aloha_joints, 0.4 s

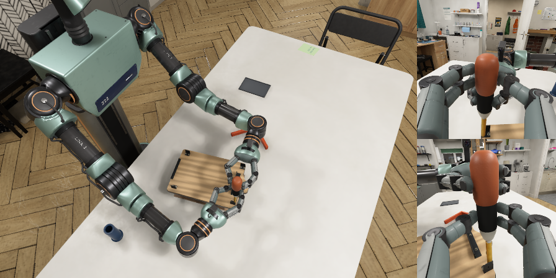R joints 48 9 35 96 -86 -7, 679 -98 201, 19 98 -1, 98 -19 0, 22, tips 0 -19 145, 12 20 146, -12 20 146. L joints 48 -9 44 82 -74 2, 679 -84 248, 16 -99 -2, -99 -16 0, 28, tips 0 22 145, 12 -22 145, -12 -22 146. Torso joints 671. Base. Camera 831 -444 1088, -32 46 -83, 86 51 -5
[0.840, -0.160, 0.763, 1.439, -1.294, 0.043, 0.22, 0.000, 0.022, 0.145, 0.012, -0.022, 0.145, -0.012, -0.022, 0.146, 0.836, 0.151, 0.616, 1.672, -1.501, -0.116, 0.18, 0.000, -0.019, 0.145, 0.012, 0.020, 0.146, -0.012, 0.020, 0.146, 0.671, 0.000, 0.000, 0.000]

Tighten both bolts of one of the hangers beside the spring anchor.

[0.841, -0.161, 0.774, 1.431, -1.296, 0.060, 0.10, 0.000, -0.009, 0.129, 0.012, 0.002, 0.136, -0.012, 0.001, 0.137, 0.833, 0.152, 0.633, 1.669, -1.502, -0.098, 0.06, 0.000, 0.011, 0.129, 0.012, -0.007, 0.134, -0.012, -0.007, 0.134, 0.671, 0.000, 0.000, 0.000]
